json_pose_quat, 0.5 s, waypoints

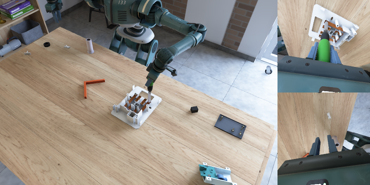R 329 -310 266, -1 1 -100, -97 -26 1, 24. L 398 442 189, 6 -34 -94, 99 16 0, 35. Base. Camera 1104 867 1027, -55 -38 -75, -57 82 0
{"right": {"position": [0.329, -0.310, 0.266], "rotation": [0.001, -0.792, 0.610, 0.006], "gripper": 0.024}, "left": {"position": [0.398, 0.442, 0.189], "rotation": [0.134, 0.637, 0.751, -0.112], "gripper": 0.035}, "base": [0.000, 0.000, 0.000]}

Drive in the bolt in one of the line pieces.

{"left": {"position": [0.398, 0.442, 0.183], "rotation": [0.133, 0.636, 0.751, -0.113], "gripper": 0.000}}
